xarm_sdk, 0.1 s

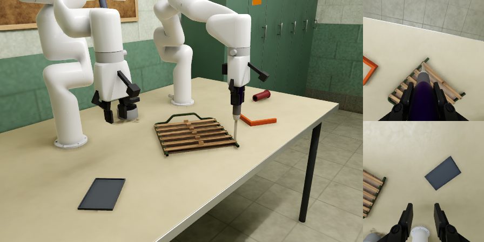R 429 -351 220, 0 0 -100, 0 -100 0, 40. L 571 76 193, 4 -1 -100, 18 -98 1, 36. Camera 1127 -812 512, -64 68 -37, 73 68 -2
right.set_servo_cartesian([429.2, -351.0, 220.2, -179.9, 0.0, 0.1])
right.set_gripper_position(382)
left.set_servo_cartesian([570.6, 75.5, 193.1, 179.2, -1.9, 10.1])
left.set_gripper_position(348)

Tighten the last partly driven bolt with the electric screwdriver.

right.set_servo_cartesian([429.3, -350.9, 220.2, -179.9, -0.1, 0.1])
left.set_servo_cartesian([569.7, 76.2, 188.3, 179.5, -1.9, 10.1])
left.set_gripper_position(0)
